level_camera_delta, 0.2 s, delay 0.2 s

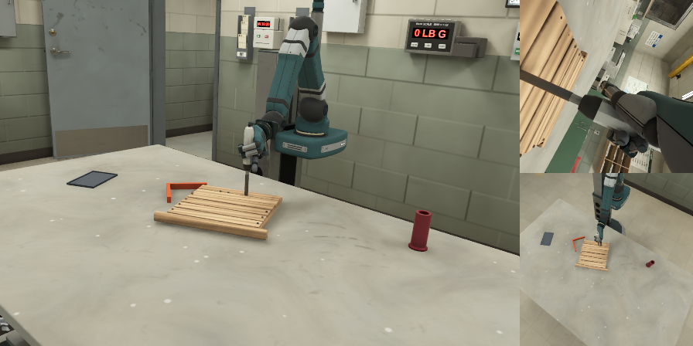R -64 347 1284, -85 33 -41, 40 -11 -91, 0, tips 65 96 79, 22 32 68, 4 34 59. Base. Camera 501, 2 29 96, 100 -6 0

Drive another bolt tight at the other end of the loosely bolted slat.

R501486500500500500500t499500501i501502495m500505496
